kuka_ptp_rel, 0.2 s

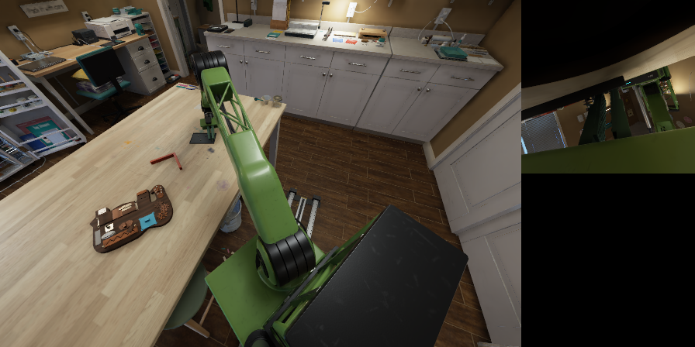R joints 16 64 75 15 105 17, 813 -161 14, -77 48 -42, -57 -82 11, 10. Torso joints 555. Base. Camera -2 145 710, 48 -41 -78, -65 -76 0

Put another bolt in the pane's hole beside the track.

GRIP(0.0)
